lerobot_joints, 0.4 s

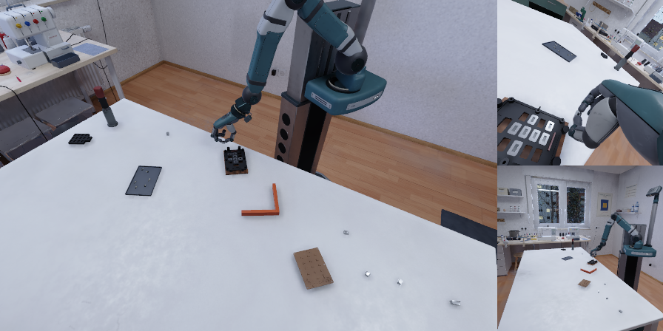R joints 111 43 123 -25 19, -97 -477 49, 17 -12 -98, -59 -81 0, 4, tips 18 33 106, 18 59 108, 6 44 69. Torso joints 641. Base. Camera 676 -863 780, -58 39 -71, 54 84 2
{"j1.pos": 111.0, "j2.pos": 43.2, "j3.pos": 123.4, "j4.pos": -25.1, "j5.pos": 19.3, "grip.pos": 4, "thumb_x.pos": 17.8, "thumb_y.pos": 32.5, "thumb_z.pos": 106.5, "index_x.pos": 18.2, "index_y.pos": 58.5, "index_z.pos": 107.9, "middle_x.pos": 6.2, "middle_y.pos": 44.1, "middle_z.pos": 68.5, "t1.pos": 640.8, "forward.pos": 0.0, "left.pos": 0.0, "turn_left.pos": 0.0}

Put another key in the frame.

{"j1.pos": 107.8, "j2.pos": 43.0, "j3.pos": 124.0, "j4.pos": -25.5, "j5.pos": 19.2, "grip.pos": 2, "thumb_x.pos": 17.8, "thumb_y.pos": 33.3, "thumb_z.pos": 106.0, "index_x.pos": 18.5, "index_y.pos": 56.6, "index_z.pos": 106.8, "middle_x.pos": 6.2, "middle_y.pos": 44.2, "middle_z.pos": 68.5, "t1.pos": 640.8, "forward.pos": -0.1, "left.pos": 0.0, "turn_left.pos": 0.1}
